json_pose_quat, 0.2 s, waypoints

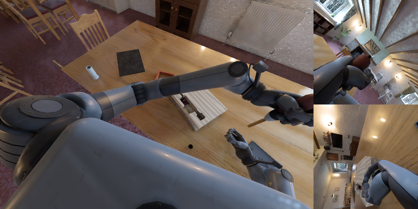R 364 -274 95, 25 93 28, 86 -9 -49, 0, tips 18 38 107, 24 50 109, 6 44 67, -13 42 60. L 304 -305 390, -91 -42 3, -42 91 -3, 0, tips 38 -58 105, 24 -36 71, 6 -35 70, -12 -31 65. Base. Head 21 62. Camera 110 22 648, 44 17 -88, 36 -93 0
{"right": {"position": [0.364, -0.274, 0.095], "rotation": [0.637, -0.558, -0.224, -0.483], "gripper": 0.000, "thumb": [0.018, 0.038, 0.107], "index": [0.024, 0.050, 0.109], "middle": [0.006, 0.044, 0.067], "ring": [-0.013, 0.042, 0.060]}, "left": {"position": [0.304, -0.305, 0.390], "rotation": [0.698, 0.140, -0.683, 0.167], "gripper": 0.000, "thumb": [0.038, -0.058, 0.105], "index": [0.024, -0.036, 0.071], "middle": [0.006, -0.035, 0.070], "ring": [-0.012, -0.031, 0.065]}, "base": [0.000, 0.000, 0.000], "head": [0.366, 1.086]}

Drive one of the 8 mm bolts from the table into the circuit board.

{"right": {"position": [0.363, -0.274, 0.095], "thumb": [0.019, 0.041, 0.106], "index": [0.024, 0.047, 0.106], "ring": [-0.013, 0.041, 0.060]}, "left": {"position": [0.304, -0.305, 0.391], "rotation": [0.695, 0.142, -0.685, 0.167], "thumb": [0.037, -0.062, 0.103], "index": [0.025, -0.044, 0.057], "middle": [0.006, -0.043, 0.058], "ring": [-0.013, -0.041, 0.054]}}
